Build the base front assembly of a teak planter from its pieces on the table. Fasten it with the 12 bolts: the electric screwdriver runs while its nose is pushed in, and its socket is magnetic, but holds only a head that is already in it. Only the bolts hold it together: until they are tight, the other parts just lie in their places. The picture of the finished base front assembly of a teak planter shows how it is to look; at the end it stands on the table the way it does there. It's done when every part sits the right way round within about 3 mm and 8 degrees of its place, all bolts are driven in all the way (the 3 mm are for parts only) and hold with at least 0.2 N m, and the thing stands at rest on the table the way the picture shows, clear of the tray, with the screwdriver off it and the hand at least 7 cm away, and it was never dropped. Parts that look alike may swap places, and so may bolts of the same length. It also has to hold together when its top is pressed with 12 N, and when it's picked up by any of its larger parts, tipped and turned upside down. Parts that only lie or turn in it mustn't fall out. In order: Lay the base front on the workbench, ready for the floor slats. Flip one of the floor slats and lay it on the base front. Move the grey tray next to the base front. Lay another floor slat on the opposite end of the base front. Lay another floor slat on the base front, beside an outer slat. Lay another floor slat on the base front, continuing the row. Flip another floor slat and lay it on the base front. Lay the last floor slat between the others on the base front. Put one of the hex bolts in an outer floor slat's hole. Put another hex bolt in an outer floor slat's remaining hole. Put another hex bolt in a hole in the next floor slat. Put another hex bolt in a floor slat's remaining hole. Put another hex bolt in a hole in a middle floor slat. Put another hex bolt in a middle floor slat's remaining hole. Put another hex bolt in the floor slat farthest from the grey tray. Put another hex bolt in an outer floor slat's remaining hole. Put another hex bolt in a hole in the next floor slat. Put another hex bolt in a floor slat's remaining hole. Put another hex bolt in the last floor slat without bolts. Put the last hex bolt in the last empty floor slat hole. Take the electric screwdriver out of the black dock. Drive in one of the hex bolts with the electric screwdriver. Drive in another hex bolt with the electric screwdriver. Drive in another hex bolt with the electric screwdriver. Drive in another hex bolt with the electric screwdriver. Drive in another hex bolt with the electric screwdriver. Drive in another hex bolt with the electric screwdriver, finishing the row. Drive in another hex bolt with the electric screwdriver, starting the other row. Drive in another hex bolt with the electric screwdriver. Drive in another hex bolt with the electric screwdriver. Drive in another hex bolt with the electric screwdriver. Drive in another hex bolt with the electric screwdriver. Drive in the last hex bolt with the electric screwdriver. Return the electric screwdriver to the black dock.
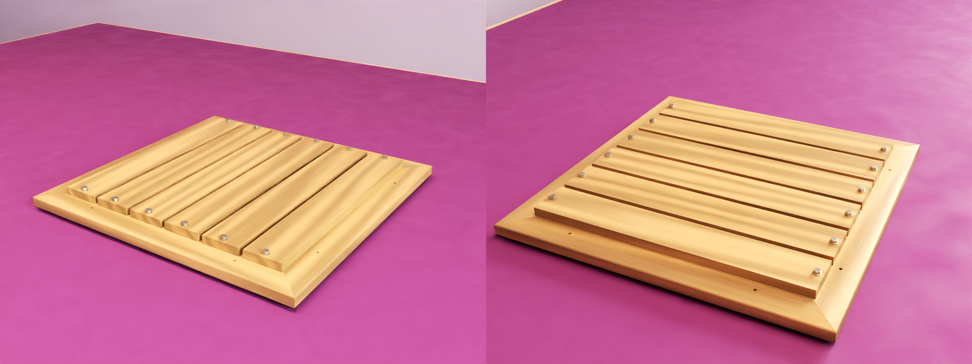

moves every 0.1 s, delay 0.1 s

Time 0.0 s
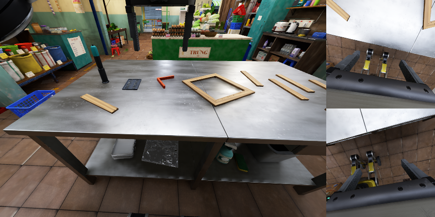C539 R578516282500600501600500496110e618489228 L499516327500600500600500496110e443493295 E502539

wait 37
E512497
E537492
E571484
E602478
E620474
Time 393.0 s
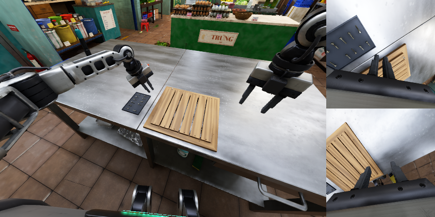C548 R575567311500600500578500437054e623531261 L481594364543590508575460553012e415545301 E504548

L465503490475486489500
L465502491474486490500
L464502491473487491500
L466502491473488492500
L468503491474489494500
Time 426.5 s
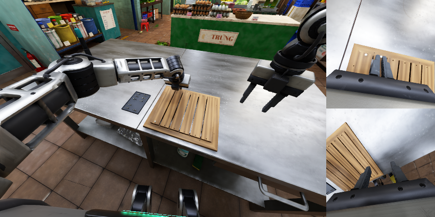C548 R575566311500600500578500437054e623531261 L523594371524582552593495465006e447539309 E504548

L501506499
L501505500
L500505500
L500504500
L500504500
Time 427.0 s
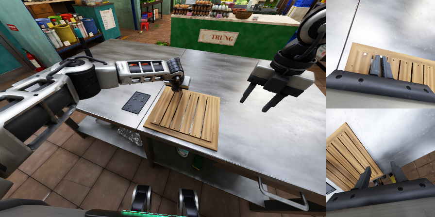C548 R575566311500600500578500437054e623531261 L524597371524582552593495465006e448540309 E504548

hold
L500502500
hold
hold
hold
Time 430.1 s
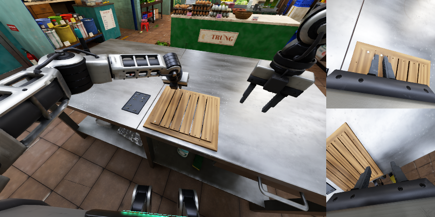C548 R575566311500600500578500437054e623531261 L520591369526583550594489469012e444536310 E504548

L469500496482486485500
L465504496480484484500
L464504496479483485500
L465504495479483486500
L466503496478484486500
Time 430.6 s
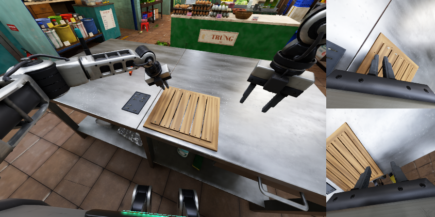C548 R575566311500600500578500437054e623531261 L503591367538588529591459505012e427539307 E504548

L465503497477484487500
L464503497477483489500
L464503496477483490500
L464503495476484491500
L464502496475484492500
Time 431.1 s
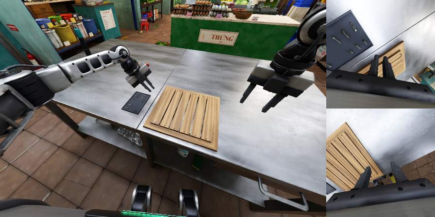C548 R575566311500600500578500437054e623531261 L482593364553585504570453555012e414544301 E504548

L464502496474485492500
L464502496474485493500
L465502496474485495500
L466502497475486496500
L468503497476488497500
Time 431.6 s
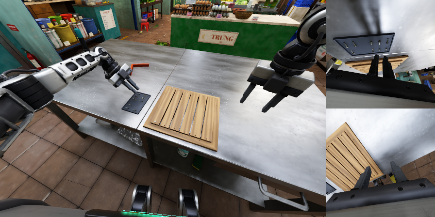C548 R575566311500600500578500437054e623531261 L463594363565574483545481587012e415545301 E504548

L477506497482492498500
L486509499489495500500
L492511499493497500500e541497512
L496509498496499500500
L499507497e505502501
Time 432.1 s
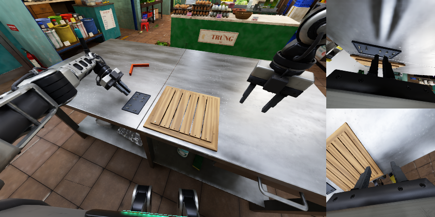C548 R575567311500600500578500437054e623531261 L455598361569567474536499593012e431545306 E504548

L498504499
hold
L501500500
hold
hold
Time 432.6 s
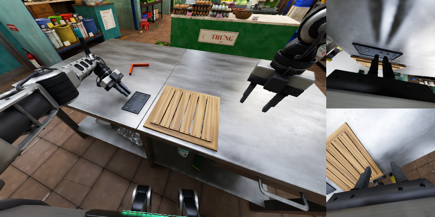C548 R575566311500600500578500437054e623530261 L455598361569568474536500593012e429545306 E504548

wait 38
L501500500
L503501499
L507503498
L511505496
L513506496
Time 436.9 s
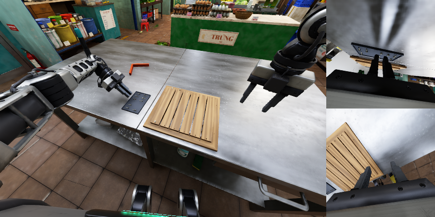C548 R575566311500600500578500437054e623531261 L457599360568568474536500593012e426546305 E504548

L512507496
L508507498
L504507499
L502505500
L501503500
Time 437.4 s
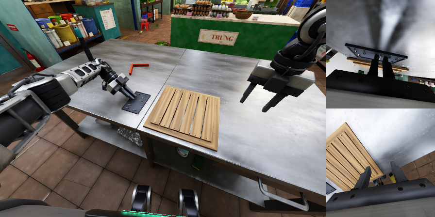C548 R575566311500600500578500437054e623530261 L462603359568568474536500593012e423549303 E504548

hold
hold
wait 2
Le502504499
hold
hold
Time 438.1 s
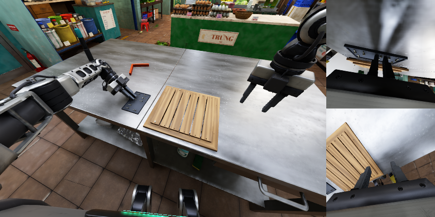C548 R575566311500600500578500437054e623531261 L462603359569568474536499593012e423550303 E504548

hold
hold
L500501500500500500495
hold
hold
L500501500500500500497
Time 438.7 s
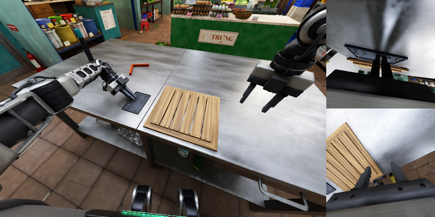C548 R575566311500600500578500437054e623531261 L462603359569568474536500593006e424550303 E504548

hold
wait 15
L500498500
L500493500
L501483499501500501500
L502475498502500501500
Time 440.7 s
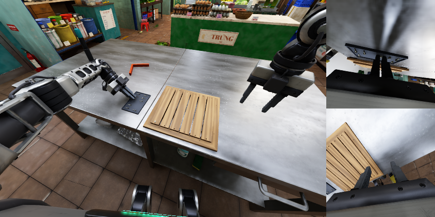C548 R575566311500600500578500437054e623531261 L462602359568568473536500593006e421549302 E504548

L506476493507502502500
L511482488511504504500
L515489482515506507500
L519494478519508509500
L523498475522510511500
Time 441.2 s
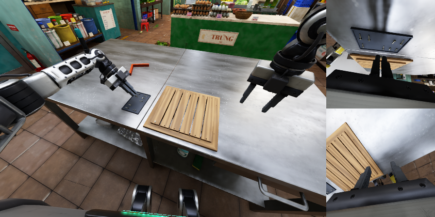C548 R575566311500600500578500437054e623531261 L467592353560578483543486589006e404546295 E504548

L525498472524512513500
L526498470525513514500
L526498470524514515500
L527497471523514517500
L527497470522514519500
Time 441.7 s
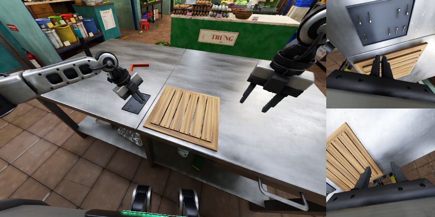C548 R575566311500600500578500437054e623531261 L479591340540591508565466569006e399542292 E504548

L526497470521514520500
L526497470520515520500
L526496470519515521500
L526496470518514523500
L524497472517512522500
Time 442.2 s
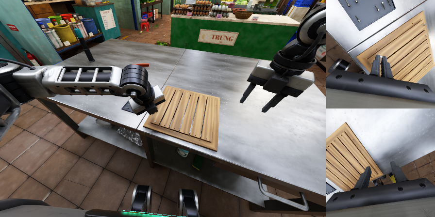C548 R575566311500600500578500437054e623531261 L494590322508591540592478532006e421536305 E504548

L521500476514510519500
L515506482509507515500e550490509
Re500499500 L509513490505504509500e533491504
L503515496
L501511498500500501500
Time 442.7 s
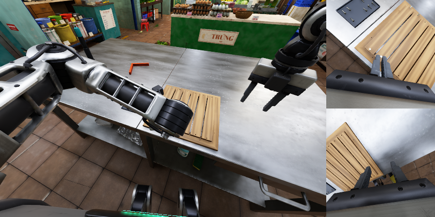C548 R575566311500600500578500437054e623530261 L502592312491582557599499516006e443532310 E504548

L500507499
hold
hold
hold
hold
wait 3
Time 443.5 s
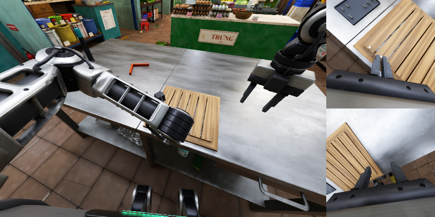C548 R575566311500600500578500437054e623530261 L503594312491582556599500517006e443533310 E504548

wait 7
L500501500
L500503500
L500504500
L500505500
L500505500
L500505500
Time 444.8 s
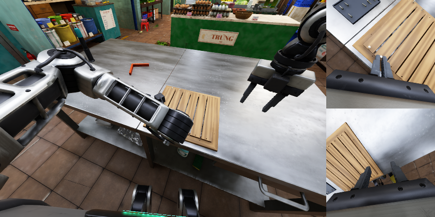C548 R575566311500600500578500437054e623530261 L503596312491582556599500517006e444535310 E504548

L500504500
hold
L500501500
L500501500
hold
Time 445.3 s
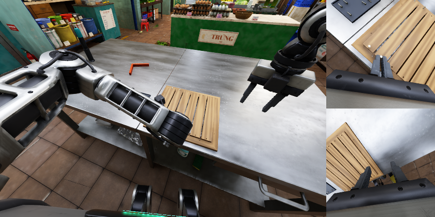C548 R575566311500600500578500437054e623530261 L503598312491582556599500517006e444535310 E504548

hold
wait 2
Le503488501
hold
L500500500500500500506
L500501500
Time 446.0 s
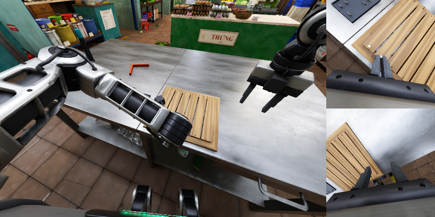C548 R575567311500600500578500437054e623530261 L503598312491582557599500517006e445533310 E504548

hold
hold
hold
hold
hold
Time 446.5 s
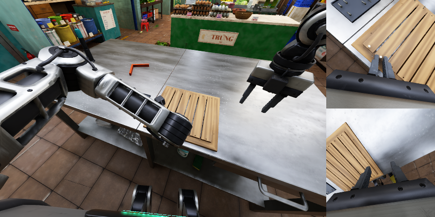C548 R575567311500600500578500437054e623530261 L503599312491582556599500517012e445533310 E504548

hold
hold
hold
hold
hold
